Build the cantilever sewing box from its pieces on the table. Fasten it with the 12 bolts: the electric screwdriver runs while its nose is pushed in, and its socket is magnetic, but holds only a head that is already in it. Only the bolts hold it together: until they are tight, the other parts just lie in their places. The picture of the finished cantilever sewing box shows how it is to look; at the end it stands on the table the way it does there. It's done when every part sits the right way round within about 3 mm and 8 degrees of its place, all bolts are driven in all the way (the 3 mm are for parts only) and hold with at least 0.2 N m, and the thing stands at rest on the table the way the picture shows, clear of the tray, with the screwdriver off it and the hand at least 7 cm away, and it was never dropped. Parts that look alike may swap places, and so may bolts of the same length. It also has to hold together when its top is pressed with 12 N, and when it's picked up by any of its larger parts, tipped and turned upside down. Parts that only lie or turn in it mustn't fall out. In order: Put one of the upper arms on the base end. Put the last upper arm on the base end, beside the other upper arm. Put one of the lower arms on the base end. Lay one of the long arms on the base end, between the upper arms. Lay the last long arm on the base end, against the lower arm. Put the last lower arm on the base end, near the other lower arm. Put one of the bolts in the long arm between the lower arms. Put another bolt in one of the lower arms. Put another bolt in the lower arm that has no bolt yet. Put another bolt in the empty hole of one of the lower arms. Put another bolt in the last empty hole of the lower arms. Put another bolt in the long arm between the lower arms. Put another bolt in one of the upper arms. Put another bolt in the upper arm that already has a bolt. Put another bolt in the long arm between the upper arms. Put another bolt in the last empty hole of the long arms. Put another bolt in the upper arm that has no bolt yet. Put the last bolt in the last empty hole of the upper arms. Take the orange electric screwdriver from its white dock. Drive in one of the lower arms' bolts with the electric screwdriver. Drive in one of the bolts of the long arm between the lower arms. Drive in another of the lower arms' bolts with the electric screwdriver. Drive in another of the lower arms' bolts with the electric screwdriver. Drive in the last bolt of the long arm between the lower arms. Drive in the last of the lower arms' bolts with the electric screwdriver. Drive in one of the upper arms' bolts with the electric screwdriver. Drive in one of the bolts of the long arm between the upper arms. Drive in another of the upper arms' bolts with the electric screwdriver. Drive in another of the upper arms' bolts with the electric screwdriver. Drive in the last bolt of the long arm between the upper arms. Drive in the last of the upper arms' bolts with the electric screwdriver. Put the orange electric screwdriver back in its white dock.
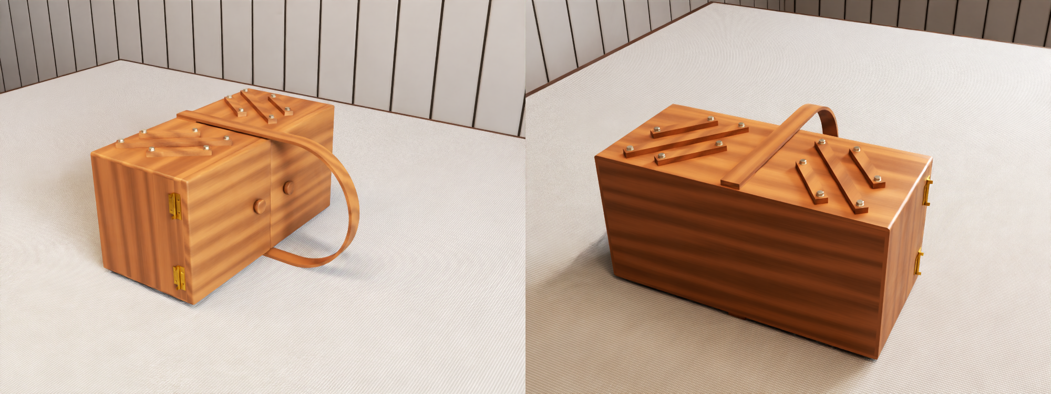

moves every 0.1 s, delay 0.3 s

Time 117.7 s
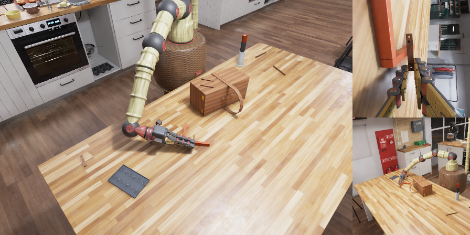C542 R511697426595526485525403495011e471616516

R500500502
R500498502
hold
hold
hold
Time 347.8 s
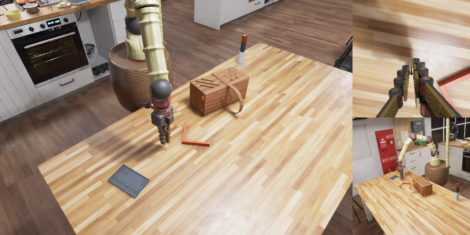C542 R484690430499600500561501579007e467536490

R532498538501540499500
R527501534501536499500
R521505527500529499500
R515509518500519499500
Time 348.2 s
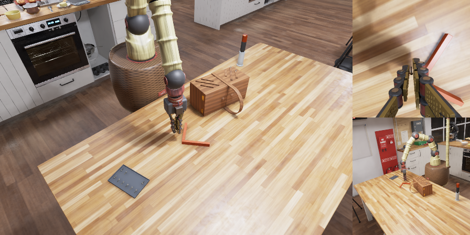C542 R497689446499600499595501531007e474532499

R510510510501511499500
R504509504
R500506501
R499503500
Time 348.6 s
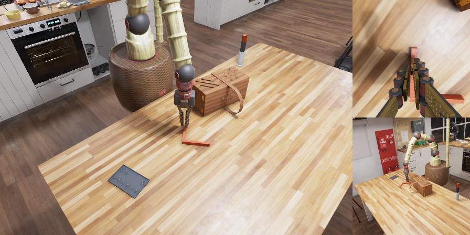C542 R507691457499600499600501490007e480532503

hold
hold
hold
hold
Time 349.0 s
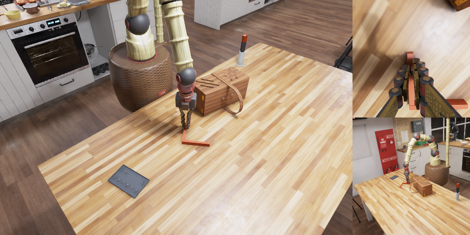C542 R508694458499600500599501486007e482534502

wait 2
R500499501500500500504
hold
R499499501501500500500
R498498500503500500500
R498497499507501499500
R499497499512501498500
R499498498516501498500
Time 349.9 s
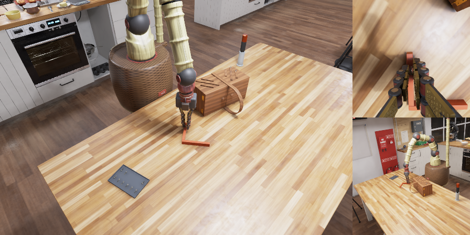C542 R508695458499600501599501487011e482534502

R500498497518500497500
R500498497519500497500
R499498498519500496500
R498499498520500497500
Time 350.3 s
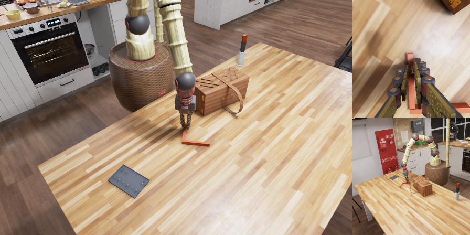C542 R508694457501598519599501486011e480539493

R499499498520500497500
R500499497519500497500
R500500498519501497500
R499500499519501497500
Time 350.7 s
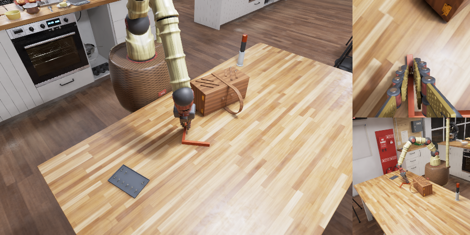C542 R508694456505591541599501486011e479547485

R499501499519500497500
R499501499519500497500
R500501499520500497500
R500501499520500497500
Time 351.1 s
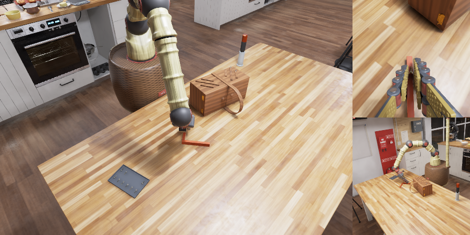C542 R508694455509576564599501486011e478560473

R499502499520500497500
R499502500519500498500
R499502501518500498500
R500501502515500498500
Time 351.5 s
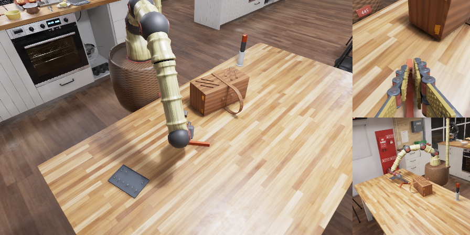C542 R507695453511553584599500486011e477584462

R500501502511500498500
R500499502507500499500
hold
hold
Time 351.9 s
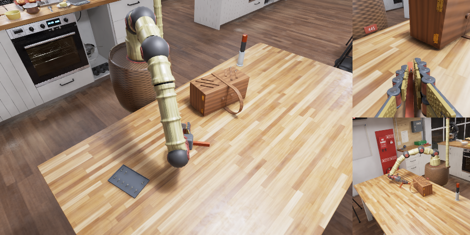C542 R507696452512534593599501487011e477598459

hold
hold
R500499501
hold
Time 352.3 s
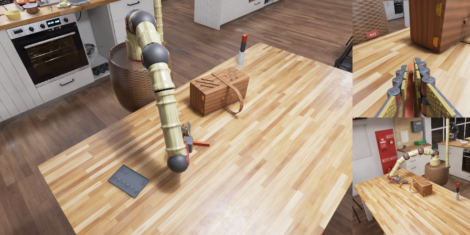C542 R507696452513528595599501487011e477603458

hold
R500499503
R500500504
hold
R501500502
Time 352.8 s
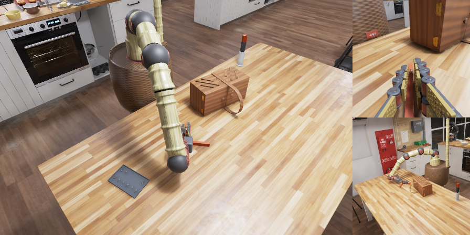C542 R507696452513528595599501487011e477603458

R501500502500501500490
R500498502500500500500
hold
hold
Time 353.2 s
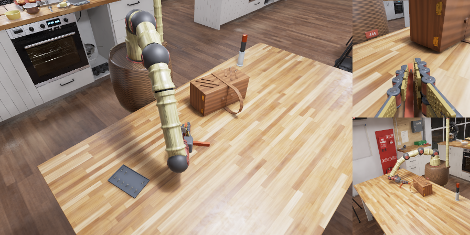C542 R507697453513527595599501487011e477603458

hold
hold
hold
hold
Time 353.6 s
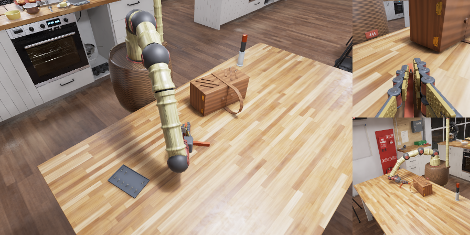C542 R507697453513527595599501487007e477603459

hold
hold
hold
hold
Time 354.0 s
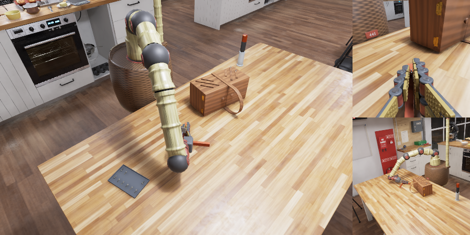C542 R507696453513527595599501487006e477603459

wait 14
R499496501
R499494501
R500488501
R501483502499500500500
R502477506497500499500
R503474510494499499500
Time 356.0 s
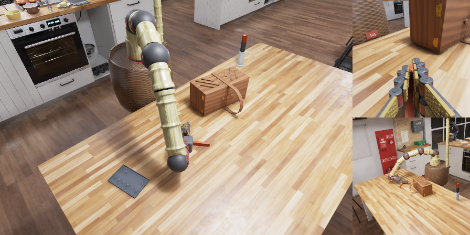C542 R507695453513527595599501487006e477601459

R507473513491499498500
R511473516489498498500
R515472519487498497500
R516471520486498497500
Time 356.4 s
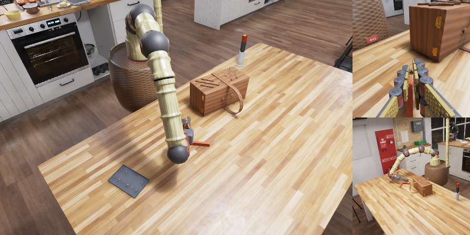C542 R509686456513534593599498487006e478586461

R516470521485498497500
R516469523485497497500
R515467524485497496500
R515466524485497496500
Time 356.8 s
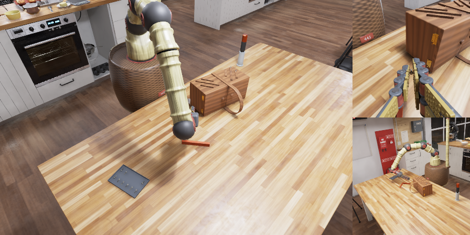C542 R514676463512548587599493490006e480569468

R516467524485496497500
R518468525485496497500
R520471528483495497500
R522474531481494497500
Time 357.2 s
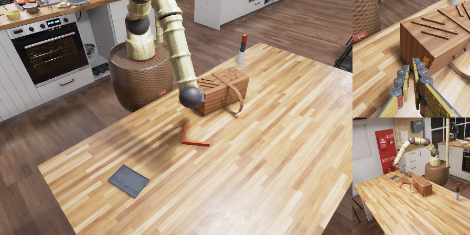C542 R520664472512565575599486496006e481545483

R527481536479493497500
R532487541478492496500
R533491544477491496500
R531492544477490497500
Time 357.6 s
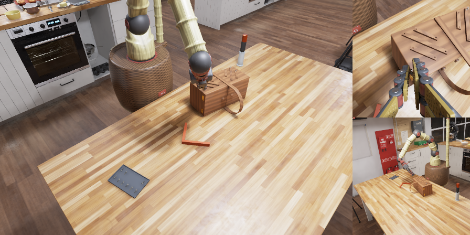C542 R528653484510581558598483508006e481526504

R529495544478489498500
R530496544480489498500
R530496544482489499500
R529496545483489499500
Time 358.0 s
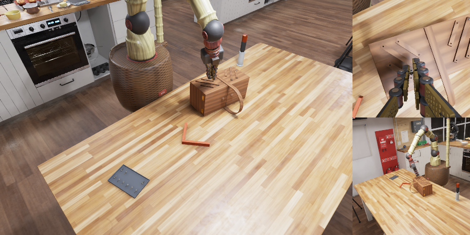C542 R541651502507595530595484526006e481513529

R527497545485489500500
R526498544488489500500
R524502539491490500500
R521505532494491500500
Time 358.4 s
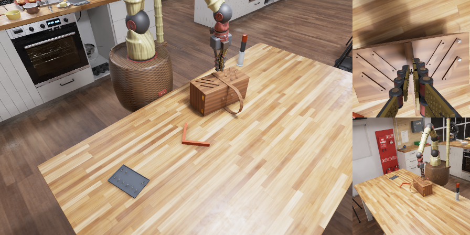C542 R554650520505600504590493544006e481509546

R514508523496494500500
R508510515498496500500
R502509507
R499506502
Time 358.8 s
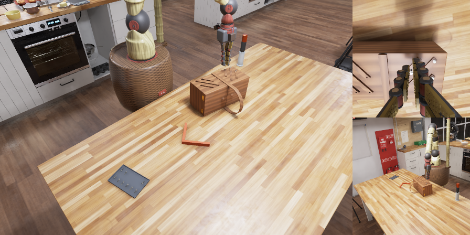C542 R564652535505600492583501556006e486510554

hold
hold
hold
R499499500
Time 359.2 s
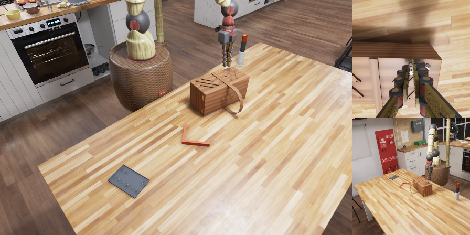C542 R565655537505599491581501558006e490512556

hold
hold
hold
hold
hold
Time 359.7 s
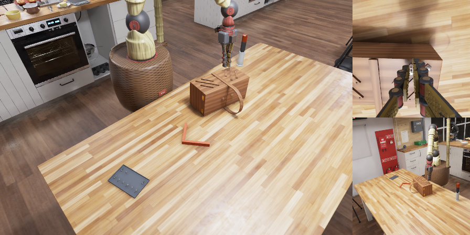C542 R565656537505599491581501558006e490512556

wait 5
R498499500
R498500500
R498500501
R498501501
R499501501
R499501501
R499501500
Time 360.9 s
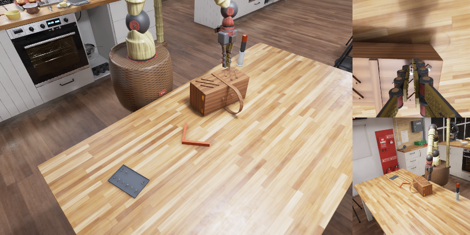C542 R565656537505599491581501558006e490512556

R498501500
R498501500
hold
R499500500
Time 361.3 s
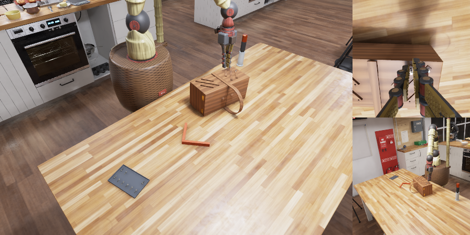C542 R565657538505599491581501558006e491513556

R499500500
R499501500
hold
R499500500
